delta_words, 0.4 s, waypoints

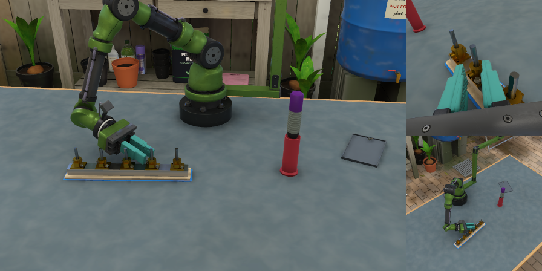R -153 616 978, 81 27 -52, -54 -1 -84, 23. Camera 668, 0 50 87, 100 1 0

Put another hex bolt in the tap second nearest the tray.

R right 2 up 18 away 12 tipnear 2 ccw 1 tipleft 3 close 10
